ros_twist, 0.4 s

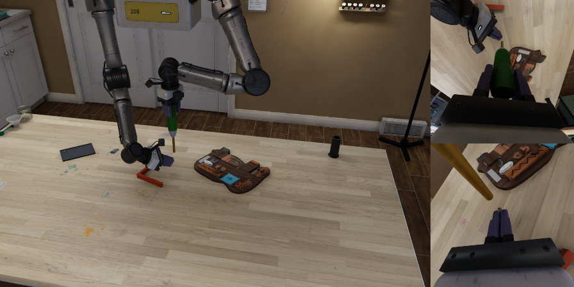R 207 66 812, -51 71 -50, 85 50 -16, 2. L 196 89 1054, -1 -1 -100, -89 46 0, 37. Base. Camera 1520 552 1780, -83 -18 -53, -21 98 0

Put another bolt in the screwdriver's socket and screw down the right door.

right_twist: {linear: {x: 0.000, y: 0.000, z: 0.000}, angular: {x: 0.00, y: 0.00, z: 0.00}}
right_gripper: {position: 0.000}
left_twist: {linear: {x: 0.004, y: -0.010, z: -0.002}, angular: {x: 0.01, y: -0.02, z: 0.00}}
left_gripper: {position: 0.000}
cmd_vel: {linear: {x: 0.000, y: 0.000}, angular: {z: 0.000}}
